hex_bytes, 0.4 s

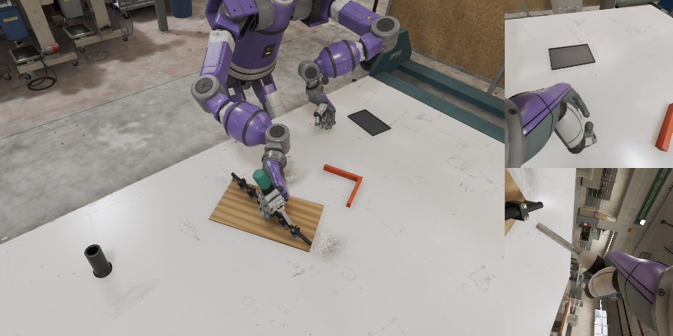R 10 673 541, -68 38 -63, 61 -18 -77, 0, tips 35 64 103, 20 38 68, 6 37 67, -9 35 60. L 268 796 1035, -13 76 -63, -79 -47 -40, 4, tips 17 -33 107, 18 -60 108, 6 -43 74, -10 -40 66. Base. Camera 1596, 0 69 72, 100 -1 0

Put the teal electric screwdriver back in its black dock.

800800800800800800FFF800800800800800800800800800800800800800800800800800800F6D80080080080080080080080080080080080073F5FA821
